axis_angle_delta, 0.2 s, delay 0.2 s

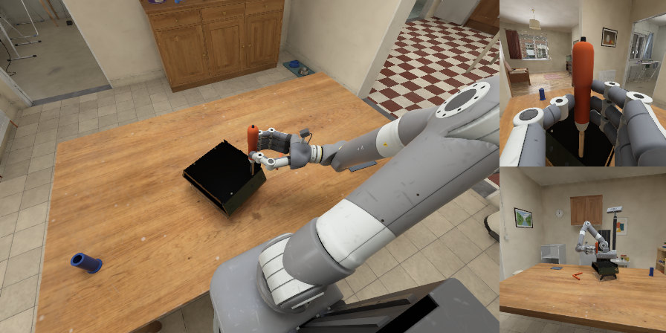R 416 -90 278, 49 87 4, 87 -49 -3, 22, tips 0 -24 176, 30 21 178, 0 21 178, -30 22 178. Base. Camera 8 125 776, 56 -26 -79, -42 -91 0

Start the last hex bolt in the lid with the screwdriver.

position: 0.0 0.0 -0.4; rotation: 0.87 -0.49 0.06 0.1; gripper: 0.7; thumb: 0.0 2.3 -1.0; index: 0.0 -1.3 -0.5; middle: 0.0 -1.3 -0.5; ring: 0.0 -1.3 -0.4
base: 0.0 0.0 0.0
